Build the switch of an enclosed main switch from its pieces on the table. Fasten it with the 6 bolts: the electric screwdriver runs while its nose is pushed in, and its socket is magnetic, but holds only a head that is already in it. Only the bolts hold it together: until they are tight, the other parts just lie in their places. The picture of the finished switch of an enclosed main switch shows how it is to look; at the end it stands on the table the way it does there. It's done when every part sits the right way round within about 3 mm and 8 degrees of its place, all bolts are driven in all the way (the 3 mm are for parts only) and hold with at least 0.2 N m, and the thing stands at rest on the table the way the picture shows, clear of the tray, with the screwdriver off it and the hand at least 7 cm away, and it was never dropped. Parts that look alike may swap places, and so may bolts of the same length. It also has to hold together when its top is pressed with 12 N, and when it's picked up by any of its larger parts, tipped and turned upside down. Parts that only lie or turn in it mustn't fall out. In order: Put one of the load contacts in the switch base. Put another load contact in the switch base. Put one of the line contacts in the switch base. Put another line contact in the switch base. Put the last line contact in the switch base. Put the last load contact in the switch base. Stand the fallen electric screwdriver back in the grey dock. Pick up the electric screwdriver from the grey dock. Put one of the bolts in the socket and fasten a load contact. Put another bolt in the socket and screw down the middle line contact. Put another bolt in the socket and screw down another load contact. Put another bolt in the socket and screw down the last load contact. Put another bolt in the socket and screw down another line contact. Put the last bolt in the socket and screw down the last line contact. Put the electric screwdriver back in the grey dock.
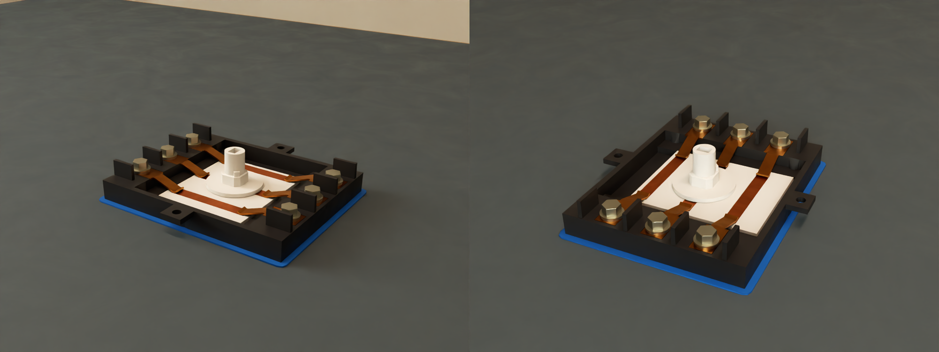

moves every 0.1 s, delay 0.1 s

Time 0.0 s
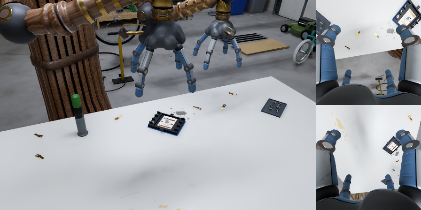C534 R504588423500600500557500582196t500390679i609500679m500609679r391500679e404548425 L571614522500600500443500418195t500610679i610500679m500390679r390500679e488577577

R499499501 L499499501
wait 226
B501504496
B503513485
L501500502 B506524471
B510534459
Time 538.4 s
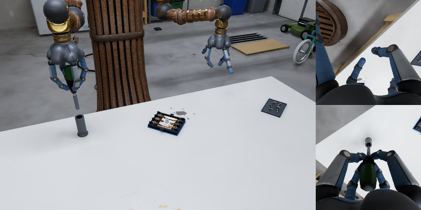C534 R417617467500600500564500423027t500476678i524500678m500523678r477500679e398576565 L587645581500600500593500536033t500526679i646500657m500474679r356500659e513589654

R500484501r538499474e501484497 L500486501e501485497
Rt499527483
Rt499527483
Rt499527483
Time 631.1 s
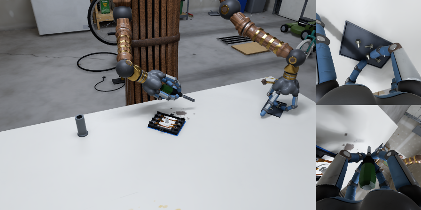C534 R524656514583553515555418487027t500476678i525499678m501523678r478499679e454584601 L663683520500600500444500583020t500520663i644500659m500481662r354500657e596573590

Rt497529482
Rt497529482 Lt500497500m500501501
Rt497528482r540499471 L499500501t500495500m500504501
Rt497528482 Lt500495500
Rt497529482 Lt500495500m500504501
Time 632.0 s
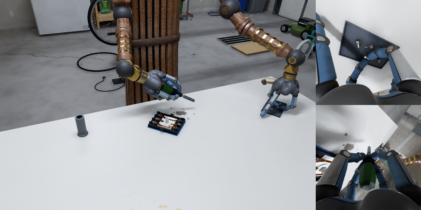C534 R524657514583553515555418487027t500476678i525499678m500523678r478499679e454584601 L663683520500600500444500583003t500511663i644500659m500488663r354500657e596573590

Rt497529481 Lt500500499m500501500
Rt497529481r539499471 Lt500499498i501500499m500503497r501500501
Rt497529481 Lt500498497i498500502m500505495r504500504
Rt497529481 Li496500504r506500505
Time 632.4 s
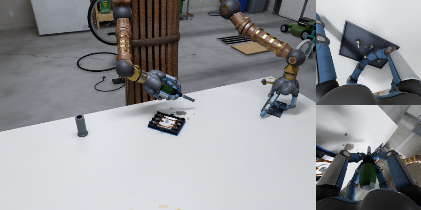C534 R524657514583553515555418487027t500476678i525499678m500523678r478499679e454584601 L663683520500600500444500583000t500510663i644500659m500490663r355500658e596573590

Rt497529481 Lt500496498i495500504m500504497r508500506
Rt497529481 Li495500504r508500506
Rt497529481 Li495500504m500505497r508500506
Rt497529481i467500479 Lt500496497i493500505m500506496r508500505
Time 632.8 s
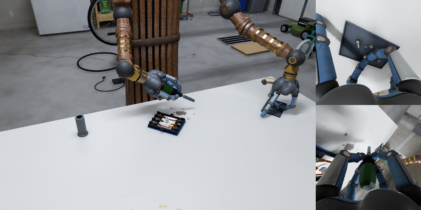C534 R524657514583553515555418487027t500476678i525499678m500523678r478499679e454584601 L663683520500600500444500583000t500509663i639500664m500490662r363500665e596573590

Rt497529481 Lt500495496i493500505m500507495r508500505
Rt497529481 L500498501i494500504m500508495r508500505
Rt497529482r539499472 L499495501i492500505r508500505
Rt497529482 L499489501i492500505r508500505
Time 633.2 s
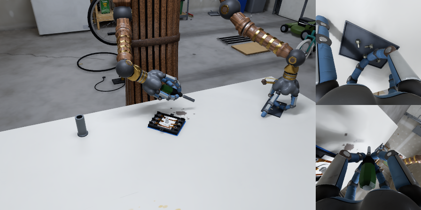C534 R524657514583553515555418487027t500476678i525499678m500523678r478499679e454584601 L663682520500600500444500583000t500509663i632500669m500490662r371500670e596574590

Rt497529481 L499483500i493500504r509500505
Rt497529481 L500480500i494500503r509500504
Rt498529481m498466477 L499482501i495500503r507500503
Rt498529481 L498488500i495500503
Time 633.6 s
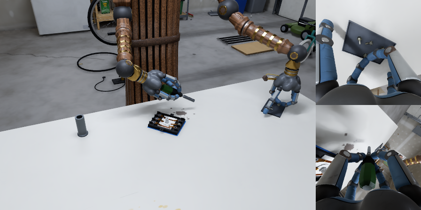C534 R524656514583553515555418487027t500476678i525499678m500523678r478499679e454584601 L663675520500600500444500583000t500509663i623500674m500491662r382500676e593575592

Rt498529481 L499495500i495500502
Rt498529481 Li498500501
Rt498529481 Li499500500
Rt498529481 Li498500501
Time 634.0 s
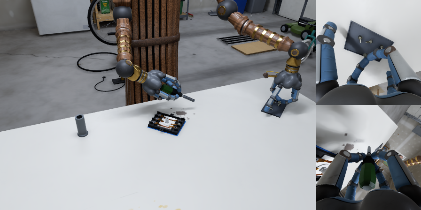C534 R524657514583553515555418487027t500476678i525499678m500523678r478499679e454584601 L663674520500600500444500583000t500509663i619500676m500491662r384500676e593575592

Rt498529481
Rt498529481
Rt498529481
Rt498529481
Rt498529481
Rt498529481
Rt498529482m499466478
Rt498529481
Rt498529481
Rt498529481
Rt498529481i466500479
Rt498529481
Rt498529481
Rt498529482
Rt498529482
Rt498529481
Rt498529481
Rt498529481
Rt498529482
Rt498529482 L495499501500501500500
R500499501t498529481 L487499503500503500500
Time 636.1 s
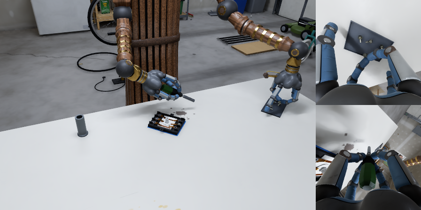C534 R524657514583553515555418487027t500476678i525499678m500523678r478499679e454584601 L662674520500600500445500583000t500509663i617500677m500491662r384500677e593575593

Rt498529481 L475500505500505500500
Rt498529481 L463502508500506500500
Rt498529481 L455503509499508500500
Rt498529481 L451503509500509500500
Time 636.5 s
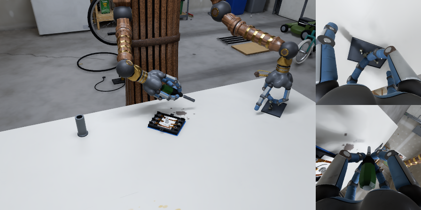C534 R525657514583553515555418487027t500476678i525499678m500523678r478499679e454584601 L648674523500600500453500588000t500509663i617500677m500491662r384500677e584580602

Rt498529481 L450502509500509500500
Rt498529481 L450502508500509501500
Rt498529481 L449502508500509501500
Rt498529481 L449502508500509501500
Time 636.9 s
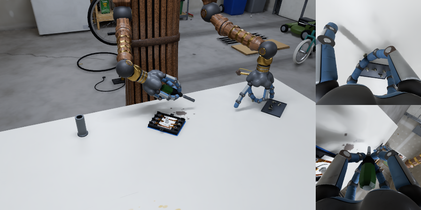C534 R525657514583553515555418487027t500476678i525499678m500523678r478499679e454584601 L625675526501600500466500594000t500509663i617500677m500491662r384500677e574584615

Rt498529481 L450502508500509501500
Rt498529481 L453501509500509501500
Rt498529481 L462504508500507501500
Rt498529481i466500478 L474508505500505501500
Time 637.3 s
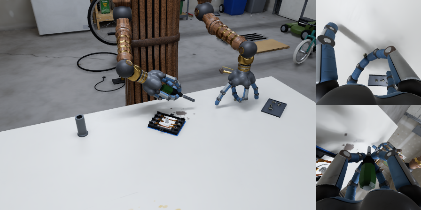C534 R524657514583553515555417487027t500476678i525499678m500523678r478499679e454584601 L605677529501600500478500598000t500509663i617500677m500491662r384500677e568585625

Rt498529481 L486511502
Rt498529481 L495511500
Rt498529481 L499508500
Rt498529481 L500505501m500507495
